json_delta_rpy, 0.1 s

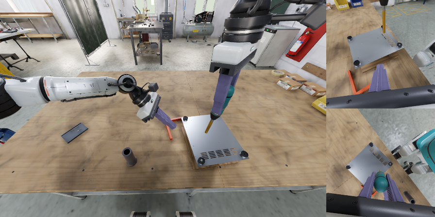R 382 -168 323, -9 -10 -99, -71 71 -1, 33. L 440 -42 144, -17 -67 -72, -98 20 4, 0. Base. Head 0 45. Camera 151 0 543, 71 0 -71, 0 -100 0

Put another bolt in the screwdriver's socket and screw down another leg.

{"right": {"grip": 0.00}, "left": {"position": {"x": 2.3, "y": 23.3, "z": -1.1}, "rotation": {"roll": 2.3, "pitch": 0.2, "yaw": 0.6}}}
